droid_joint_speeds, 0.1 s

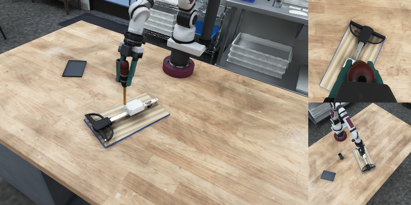R joints 5 21 108 -7 35 -14, 459 -33 939, 36 -1 -93, -3 -100 0, 32. Camera 1030 378 1448, -68 -33 -66, -50 86 8

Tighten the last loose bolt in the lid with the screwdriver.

[0.04, -0.02, -0.02, 0.11, 0.05, -0.29, 0.72]
